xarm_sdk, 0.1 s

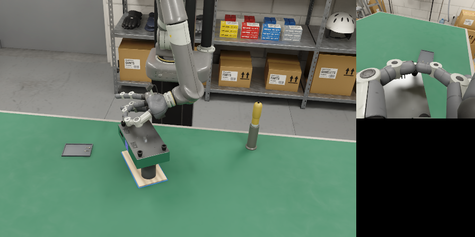R 515 -123 176, 34 -89 -32, -93 -36 0, 0, tips 0 -13 158, 30 116 164, 0 10 160, -30 115 165. Base. Camera 1739 199 1031, -82 -8 -56, -11 99 3
arm.set_servo_cartesian([514.9, -123.0, 176.0, 179.8, -71.4, -68.8])
arm.set_gripper_position(0)
arm.move_thumb(0.0, -13.0, 158.0)
arm.move_index(30.3, 115.8, 163.7)
arm.move_middle(0.0, 9.7, 160.1)
arm.move_ring(-30.3, 114.8, 165.4)
base.move(0.0, 0.0, 0.0)

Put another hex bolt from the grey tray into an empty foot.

arm.set_servo_cartesian([514.7, -123.2, 175.8, 179.8, -71.3, -68.9])
arm.move_thumb(0.0, -12.4, 157.3)
arm.move_index(30.3, 115.5, 164.4)
arm.move_middle(0.0, 7.1, 159.0)
arm.move_ring(-30.3, 119.4, 161.3)
